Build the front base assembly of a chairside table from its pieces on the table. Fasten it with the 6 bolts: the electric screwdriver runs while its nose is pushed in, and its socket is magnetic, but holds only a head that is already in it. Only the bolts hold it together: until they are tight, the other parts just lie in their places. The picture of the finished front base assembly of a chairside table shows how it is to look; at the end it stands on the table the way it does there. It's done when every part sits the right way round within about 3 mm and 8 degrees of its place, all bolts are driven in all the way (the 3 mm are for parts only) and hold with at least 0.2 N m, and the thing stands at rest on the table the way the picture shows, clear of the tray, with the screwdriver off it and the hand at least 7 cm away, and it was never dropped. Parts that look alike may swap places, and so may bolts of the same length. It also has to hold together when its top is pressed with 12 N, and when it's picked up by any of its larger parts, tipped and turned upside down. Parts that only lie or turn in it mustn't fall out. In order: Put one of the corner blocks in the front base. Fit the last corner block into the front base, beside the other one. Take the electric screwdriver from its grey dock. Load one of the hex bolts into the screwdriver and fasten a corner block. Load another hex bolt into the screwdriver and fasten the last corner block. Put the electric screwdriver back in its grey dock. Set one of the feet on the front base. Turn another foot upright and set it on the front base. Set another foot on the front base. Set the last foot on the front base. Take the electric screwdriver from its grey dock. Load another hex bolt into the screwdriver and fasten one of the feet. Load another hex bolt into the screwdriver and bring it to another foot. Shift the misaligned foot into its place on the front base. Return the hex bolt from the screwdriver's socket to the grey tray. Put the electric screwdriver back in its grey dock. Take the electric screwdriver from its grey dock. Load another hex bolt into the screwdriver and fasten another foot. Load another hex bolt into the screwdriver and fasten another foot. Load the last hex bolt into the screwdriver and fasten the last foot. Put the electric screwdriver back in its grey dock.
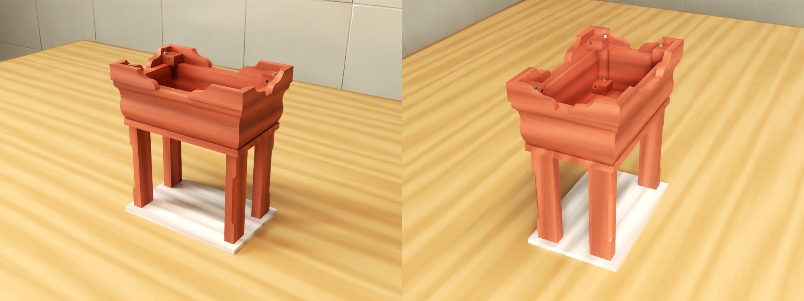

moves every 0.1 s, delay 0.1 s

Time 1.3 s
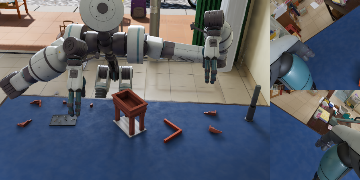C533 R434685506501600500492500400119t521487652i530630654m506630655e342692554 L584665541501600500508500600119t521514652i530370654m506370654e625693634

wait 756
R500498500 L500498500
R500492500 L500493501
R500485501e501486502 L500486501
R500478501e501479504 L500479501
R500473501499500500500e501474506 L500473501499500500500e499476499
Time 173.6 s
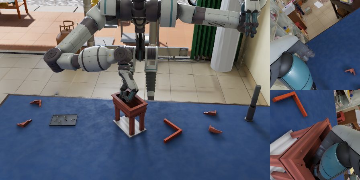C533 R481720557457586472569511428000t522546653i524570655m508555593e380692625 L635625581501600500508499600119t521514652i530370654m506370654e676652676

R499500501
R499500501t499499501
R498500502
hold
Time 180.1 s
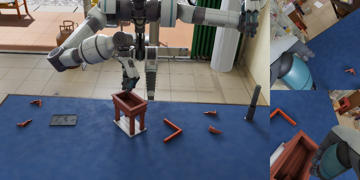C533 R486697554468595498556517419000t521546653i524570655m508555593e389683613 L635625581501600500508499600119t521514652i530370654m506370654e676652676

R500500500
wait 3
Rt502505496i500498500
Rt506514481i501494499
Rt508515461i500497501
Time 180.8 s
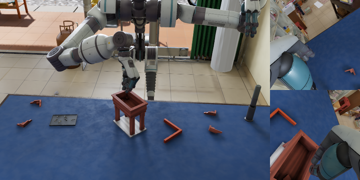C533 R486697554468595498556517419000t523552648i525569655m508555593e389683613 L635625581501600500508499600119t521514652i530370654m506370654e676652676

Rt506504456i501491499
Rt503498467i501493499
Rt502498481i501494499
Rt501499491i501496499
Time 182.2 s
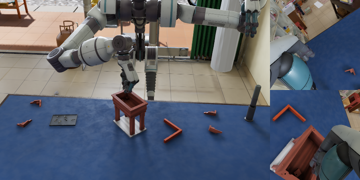C533 R484705561467594510558529424000t529554600i526561654m508555593e389687615 L635625581501600500508499600119t521514652i530370654m506370654e676652676

R499520514514497501500e496494500
R498521511514497501500e496493499
R499522507513498500500
R500522502512498500500
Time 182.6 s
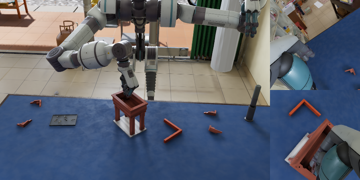C533 R484713566465590526561543433000t529554600i526561654m508555593e388686615 L635625581501600501508499600119t521514652i530370654m506370654e676652676

R500521499509498500500
R500518498506498500500
R500512499504499500500
R499505499
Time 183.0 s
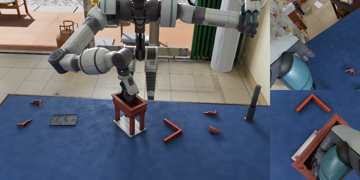C533 R484720566464587535563550440000t529554600i526561654m508555593e390689615 L635625581501600501508499600119t521514652i530370654m506370654e676652676

R498501498
R497500498
hold
R498500499
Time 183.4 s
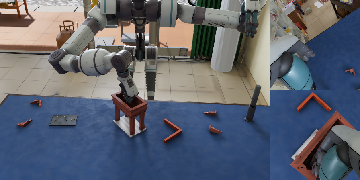C533 R483720566464587535562550440000t529554600i526561654m508555593e390689615 L635625581501600500508499600119t521514652i530370654m506370654e676652676

R498500498
R498500498
R498500499
hold
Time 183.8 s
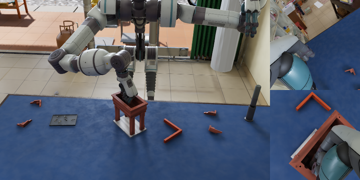C533 R482721565464587535562550440000t529554600i526560654m508555593e390689615 L635625581501600500508499600119t521514652i530370654m506370654e676652676

R498501499
hold
R498501499
R498500499
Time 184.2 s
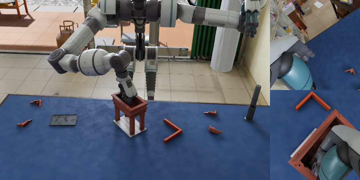C533 R481721565464587535562550440000t529554600i526560654m508555593e389689615 L635625581501600500508499600119t521514652i530370654m506370654e676652676

R497500498
R497501498
R497501498i499499500
R497501498
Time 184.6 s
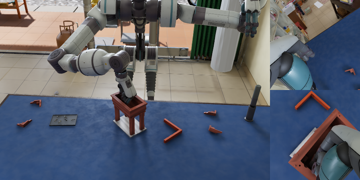C533 R481721564464587535562550440000t529554600i526559654m508555593e389689616 L635625581501600500508499600119t521514652i530370654m506370654e676652676

R497500498
Ri500499500
R498501499i500499500
R497501498i499500500
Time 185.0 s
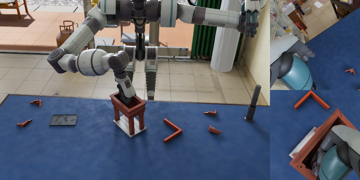C533 R480721564464587535562550440000t529554600i526558653m508555593e388688616 L635625581501600500508499600119t521514652i530370654m506370654e676652676

Ri499501500
R497500498i499503501
hold
R497501499
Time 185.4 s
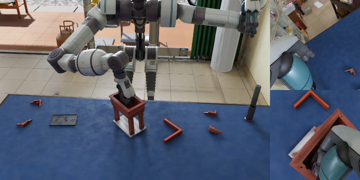C533 R479721563464587535562550440000t529554600i526558653m508555593e388688616 L635625581501600500508499600119t521514652i530370654m506370654e676652676

R498502499i499504501
hold
hold
hold
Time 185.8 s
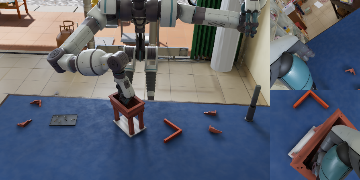C533 R479721563464587535562550440000t529554600i526557653m508555593e388688616 L635625581501600500508499600119t521514652i530370654m506370654e676652676

R499502500t500501500i499505502
Ri499506502
Ri498507502
R503499501497501500500
R508494503493501500500i498507502
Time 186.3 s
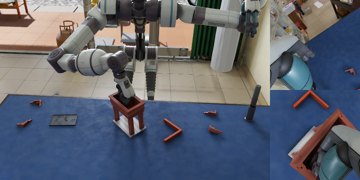C533 R479720563464587535562550440000t529555600i526558653m508555593e388688616 L635625581501600500508499600119t521514652i530370654m506370654e676652676

R510489500489502499500
R509485496487502499500i499503501e496493499
R506484493486503499500i500499500
R505484492485502499500i500497499
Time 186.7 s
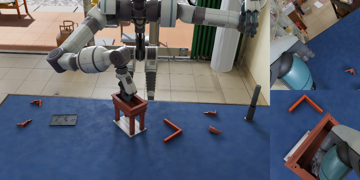C533 R482716562466591522561539431000t529555600i525563655m508555593e387686616 L635625581501600501508499600119t521514652i530370654m506370654e676652676

R505485491485502499500
R505484491486502499500i500498499
R505485491488502499500
R505486491489502499500
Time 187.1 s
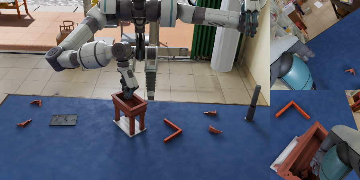C533 R484710557467594505559524423000t529555600i526560653m508555593e386685616 L635625581501600500508499600119t521514652i530370654m506370654e676652676

R504491493493501499500
R502496497
hold
hold
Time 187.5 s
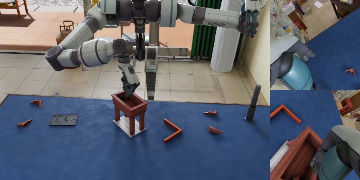C533 R486706555468595497558517420000t529555600i526560653m508555593e386684615 L635625581501600500508499600119t521514652i530370654m506370654e676652676

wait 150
R500499500
R500493500
R500485499
R500485499
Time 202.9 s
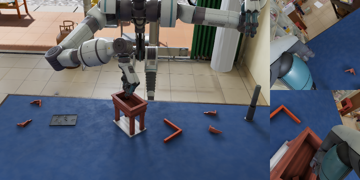C533 R486704555468595497558517420000t529555600i526560653m508555593e386683615 L635625581501600501508499600119t521514652i530370654m506370654e676652676

hold
hold
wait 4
Rt500500502i499503501
Rt499498519i497520505
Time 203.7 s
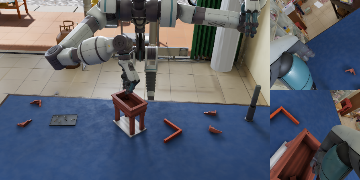C533 R486702554468595497558517420000t529555600i526560654m508555593e386682614 L635625581501600500508499600119t521514652i530370654m506370654e676652676

Rt496478545i496545505
Rt493444549i497557499
Rt494438531i499542497
hold
